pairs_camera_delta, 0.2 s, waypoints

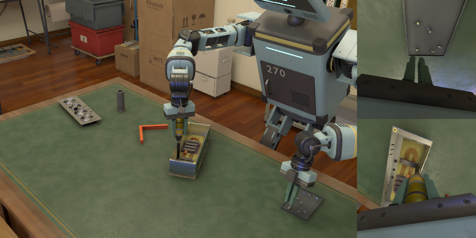R 2 52 1513, -1 89 46, -95 13 -27, 32. L 382 276 1331, -19 94 27, 62 33 -72, 8. Base. Camera 918, 2 -88 -48

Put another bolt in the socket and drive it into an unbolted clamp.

R: position x=+0 y=+1 z=+1 rotation rx=+0.1 ry=+0.4 rz=+0.1 grip=-32 | L: position x=+0 y=+0 z=+0 rotation rx=+0.5 ry=-0.7 rz=+0.0 grip=+10 | base forward=+0 left=+0 turn_left=+0.0
